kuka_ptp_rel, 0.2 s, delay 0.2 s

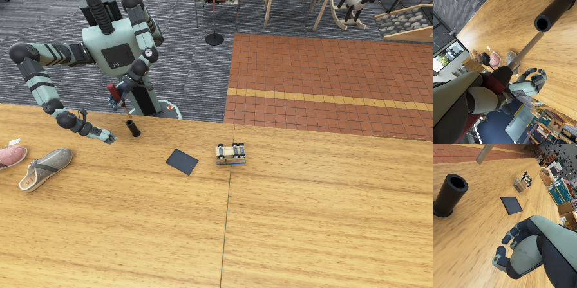R joints 136 20 9 88 -16 -33 -60, 567 -175 127, 0 0 -100, 50 87 0, 0, tips 15 30 90, 15 49 91, 5 37 62, -8 34 55. L joints 153 -10 3 101 -59 -2 -125, 527 -66 279, 81 -50 -33, 59 74 33, 0, tips 15 -54 98, 18 -64 105, 4 -33 102, -10 -49 102. Torso joints 605. Base. Camera 1236 112 983, -45 18 -87, 40 92 -1

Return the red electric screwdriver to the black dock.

R: PTP_REL {A1 -0.02, A2 0.15, A3 -0.07, A4 -0.02, A5 -0.08, A6 -0.05, A7 -0.09}
R: GRIP(0.0)
L: PTP_REL {A1 0.03, A2 -0.16, A3 0.12, A4 -0.10, A5 0.12, A6 0.04, A7 0.16}
SET_base({forward -1.0, left -1.4, turn_left 0.00})
